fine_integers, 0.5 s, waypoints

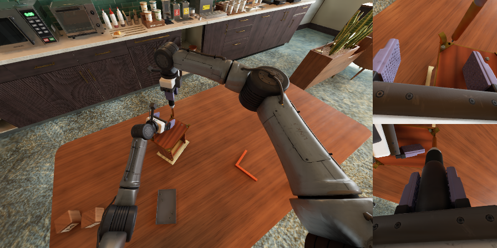R 663 -180 370, 0 1 -100, 73 -69 0, 34. L 665 -125 212, 49 -74 -46, -83 -56 0, 94. Base. Head -27 54. Camera 225 -33 762, 52 -27 -81, -45 -89 0
66262,-17968,36996,-28802,-12422,-114,3444,66536,-12465,21227,20532,-10968,12535,9400,0,0,0,-4714,9416

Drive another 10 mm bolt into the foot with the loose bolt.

66379,-17702,35924,-28754,-12459,-190,0,66485,-12441,21074,20529,-10944,12528,9400,49,-4,1,-4883,9333
